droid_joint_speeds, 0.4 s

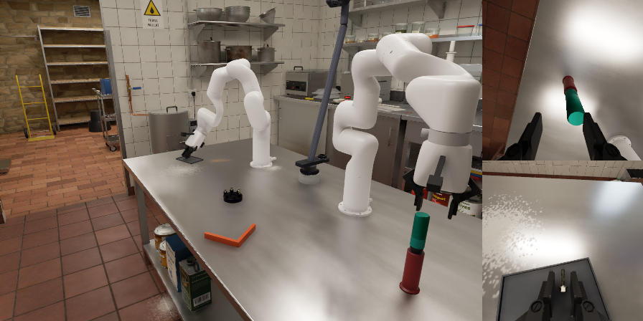R joints -42 18 -17 137 89 43 -141, 375 -668 37, 68 7 -73, 10 -100 0, 22. L joints 2 0 -61 112 1 68 -39, 303 737 254, 0 0 -100, 34 -94 0, 56. Camera 1022 1076 584, -48 -82 -31, -86 51 -2

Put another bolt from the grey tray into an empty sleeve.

[0.00, 0.03, 0.00, -0.01, 0.03, 0.01, -0.03, 0.76, 0.00, 0.00, 0.00, 0.00, 0.00, 0.00, 0.00, 0.37]
